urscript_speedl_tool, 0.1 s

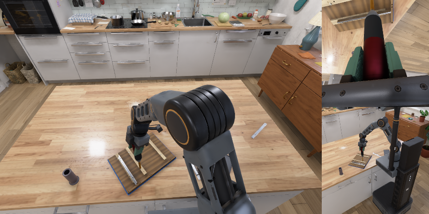R -112 606 384, -21 96 -17, 62 0 -78, 35. Base. Camera 829, 0 68 73, 100 0 0

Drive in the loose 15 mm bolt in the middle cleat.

speedl(in_tool([0.001, 0.007, 0.007, 0.00, 0.00, 0.00]), a=5)
rq_move(255)
set_base([0.000, 0.000, 0.00])
